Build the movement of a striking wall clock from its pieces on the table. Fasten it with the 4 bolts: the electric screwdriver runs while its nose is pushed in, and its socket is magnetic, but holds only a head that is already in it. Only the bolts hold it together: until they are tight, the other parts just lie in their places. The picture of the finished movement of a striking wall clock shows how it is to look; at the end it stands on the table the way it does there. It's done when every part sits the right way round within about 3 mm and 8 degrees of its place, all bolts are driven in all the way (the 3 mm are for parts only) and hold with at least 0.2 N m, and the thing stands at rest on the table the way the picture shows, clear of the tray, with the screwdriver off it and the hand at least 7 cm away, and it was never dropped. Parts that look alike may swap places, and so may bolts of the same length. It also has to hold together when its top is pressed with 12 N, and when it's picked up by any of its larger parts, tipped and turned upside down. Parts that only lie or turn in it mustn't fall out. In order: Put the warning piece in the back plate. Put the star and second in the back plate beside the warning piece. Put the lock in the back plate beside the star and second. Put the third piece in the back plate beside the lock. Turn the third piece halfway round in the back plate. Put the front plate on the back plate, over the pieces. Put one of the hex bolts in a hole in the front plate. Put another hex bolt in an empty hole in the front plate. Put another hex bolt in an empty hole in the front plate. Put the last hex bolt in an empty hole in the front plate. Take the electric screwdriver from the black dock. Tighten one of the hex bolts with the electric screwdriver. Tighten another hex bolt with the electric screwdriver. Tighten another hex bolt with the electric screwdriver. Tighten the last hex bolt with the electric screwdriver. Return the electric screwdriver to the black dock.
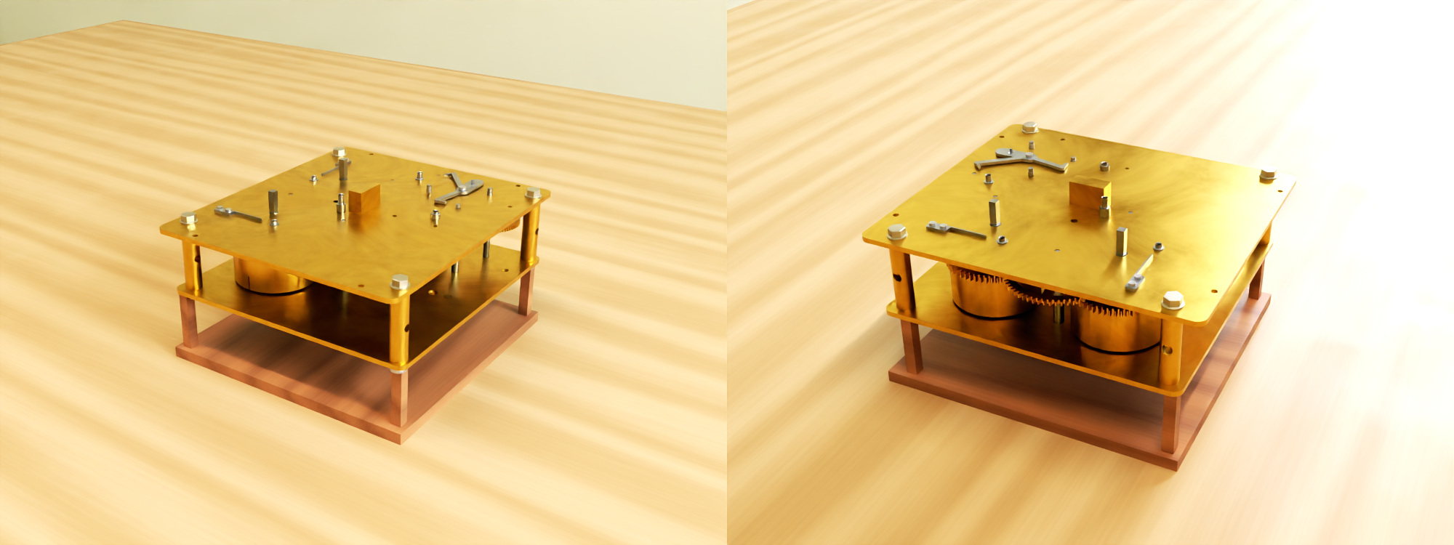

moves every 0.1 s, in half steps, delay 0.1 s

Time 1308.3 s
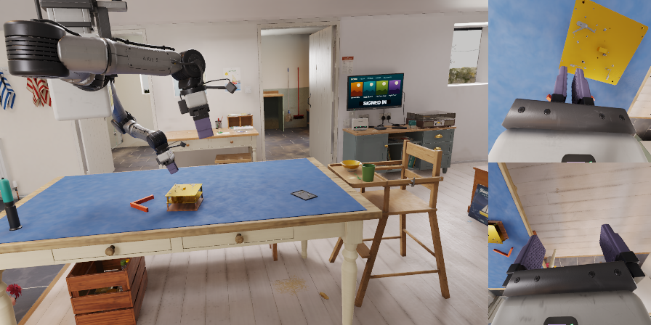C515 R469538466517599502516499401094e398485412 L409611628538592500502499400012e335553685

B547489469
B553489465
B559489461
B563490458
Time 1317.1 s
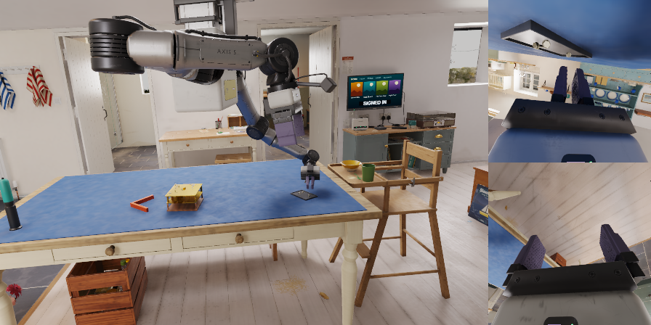C515 R522538428515599493466499406094e434485416 L573638618481558421597500477012e514567664

L489514475500496500500
L489514478
L491512479500498500500
L495510484
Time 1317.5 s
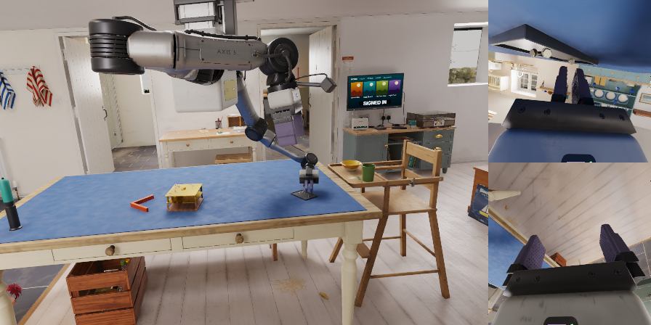C515 R522538428515599493466499406094e434485416 L571641613482558420598500479012e512569663

L498508492
L500508496
L500508496
L500508496
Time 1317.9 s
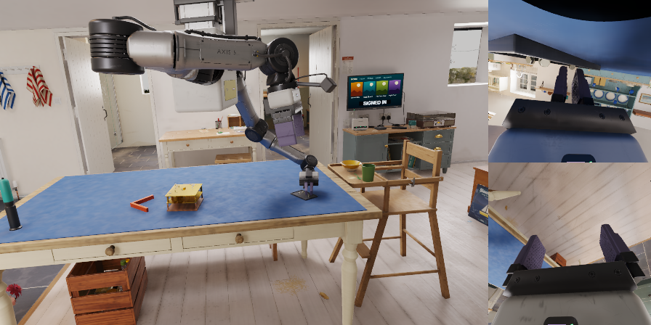C515 R522538428515599493466499406094e434485416 L571643612482558421598500479012e513570661

L499506497
L500504500
hold
L499502502
hold
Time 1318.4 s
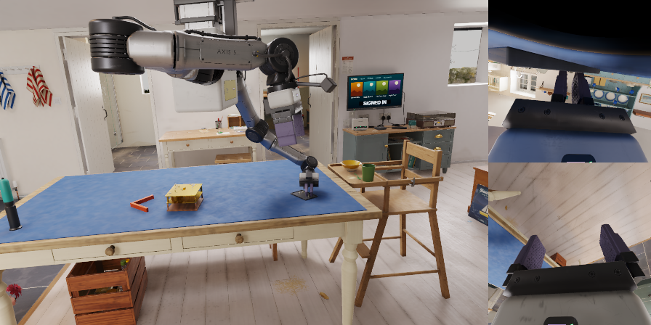C515 R522538428515599493466499406094e434485416 L571644612483558420598500479012e513570660

hold
hold
hold
L498502499500500500488
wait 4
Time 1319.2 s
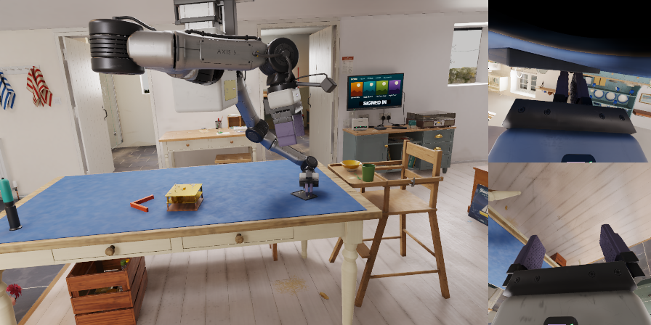C515 R522538428515599493466499406094e434485416 L571644612483558420598500479008e513570660

hold
L498500499
L497490501
L497478501
L502472501501500498500
L502470501505500498500
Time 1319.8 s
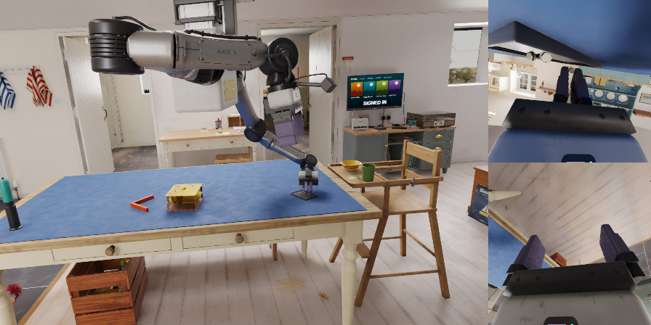C515 R522538428515599493466499406094e434485416 L571640612483559421598500479008e511569663

L501462503517500498500
L501452503528500495500
L503440504533500491500
L500434504534500492500
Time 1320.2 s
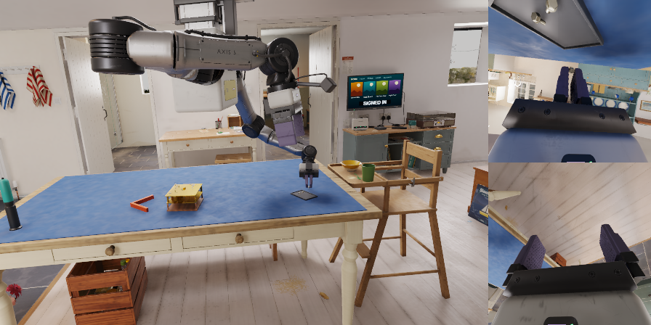C515 R522538428515599493466499406094e434485416 L571630612486573433598500479008e509564674

L501430507533500493500
L503434506532500492500
L503448504525500496500
L499466502517500498500
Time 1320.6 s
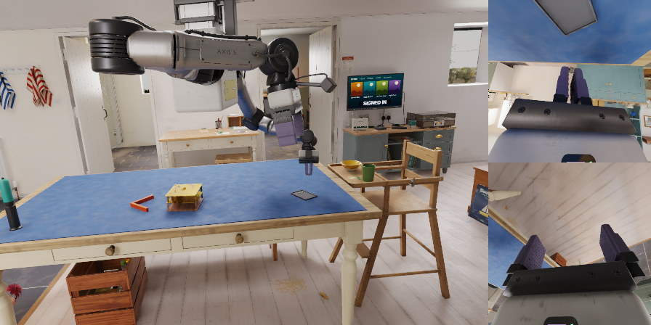C515 R522538428515599493466499406094e434485416 L571617613489586450598500479008e510557681

L500484500508500498500
hold
hold
hold
hold
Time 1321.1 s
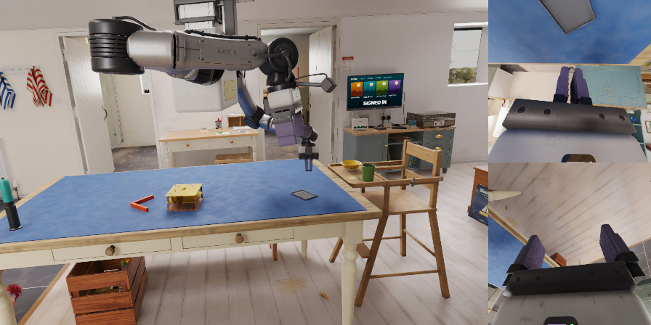C515 R522538428515599493466499406094e434485416 L571614613490589455598500479008e511555682

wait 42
B496499504
B490497511
B481495520
B472493529
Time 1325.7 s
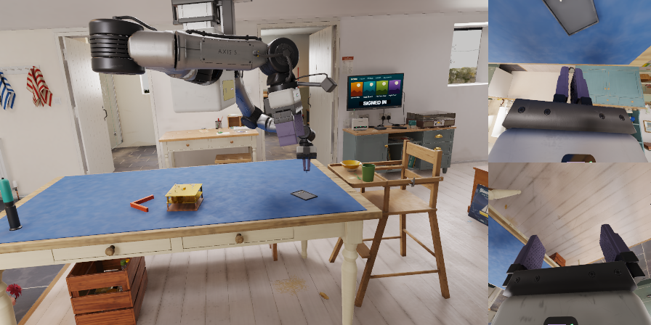C515 R522538429516599494469499405094e435485415 L566614616492588454598500482008e504555684

B464491537
B457491544
B451492550
B444492555
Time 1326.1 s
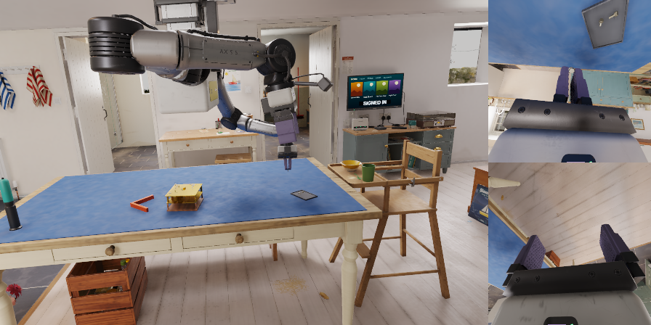C515 R521538436516599496479499402094e436485412 L544614626497588454600500493008e480555686

B439493560
B434496564
B432500566
B430503567
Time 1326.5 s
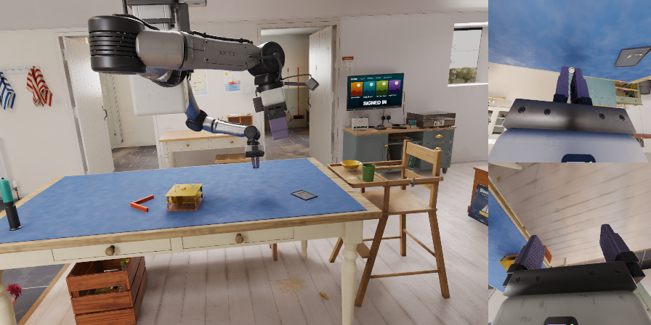C515 R515538452516599499500499400094e437485411 L498614643507589454599500514008e418555688

B430506568
B432510566
B436513564
B441514560
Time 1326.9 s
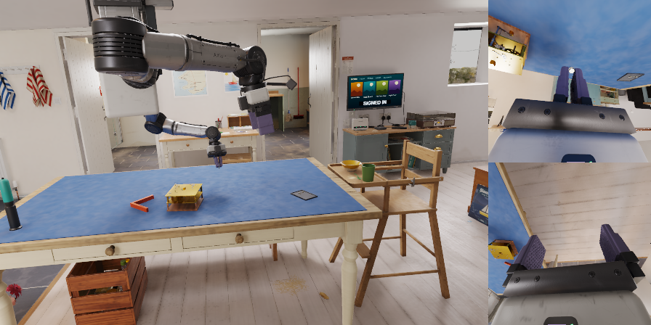C515 R506538470516599502517499402094e437485415 L455614655515588456595500531008e376555686

B446516556
B452517550
B459516544
B467514537
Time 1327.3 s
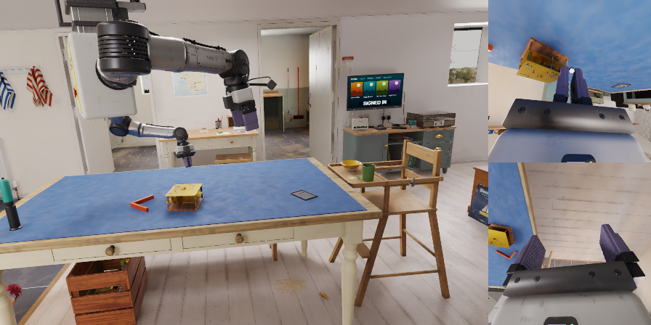C515 R495538489516599505533499406094e436485423 L415614663522589459589500546008e330555679

B475512529
B482509520
B490505511
hold
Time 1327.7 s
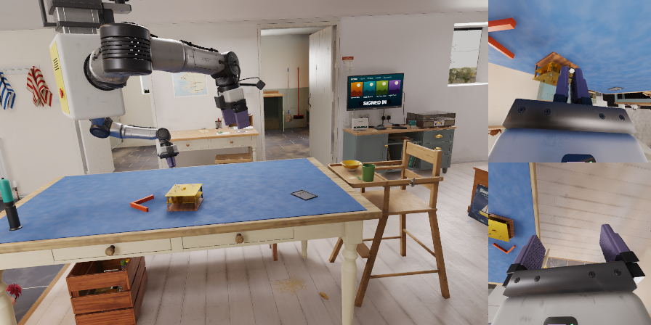C515 R489538499515599506540499409094e435485429 L396614666525589461585500553008e306555675

hold
hold
hold
hold
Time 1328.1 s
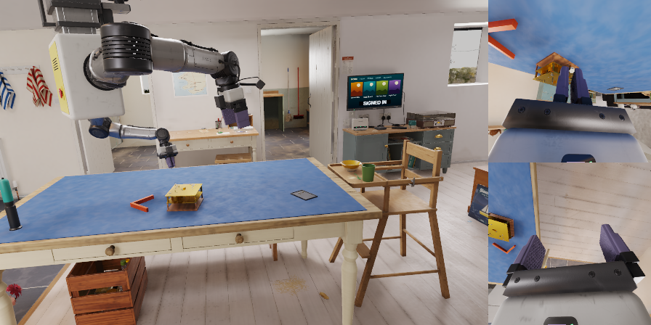C515 R489538499516599506541499409094e435485429 L396614666525589461585500553008e305555674

hold
hold
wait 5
L500500491503508499500
L500500479504518500500
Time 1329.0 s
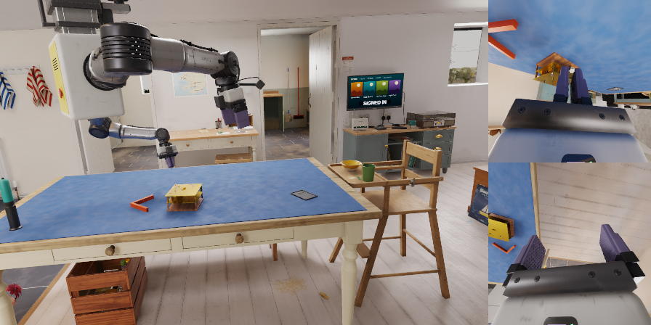C515 R489538499516599506541499409094e435485429 L395614666525589461585500552008e305555674

L500498470509526500500
L500498463511530501500
L499498461511534501500
L499500461511534501500
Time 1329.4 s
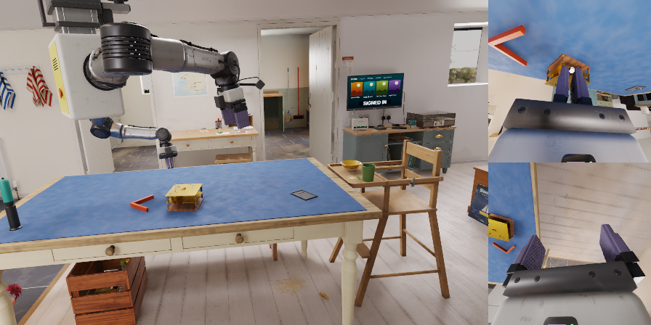C515 R489538499516599506541499409094e435485429 L395614659516591462594497534008e307556674

L499500461511534501500
L499498461509534500500
L501496462510534499500
L501496462512534500500
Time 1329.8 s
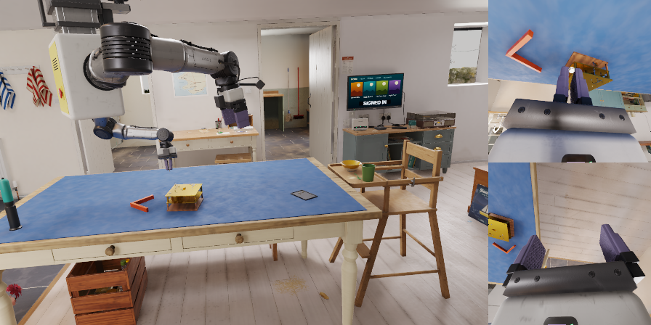C515 R489538499516599506541499409094e435485429 L395614650507594467600496509008e311557674

L500498459511534501500
L500498459511536501500
L501498462511536501500
L500500463511534501500
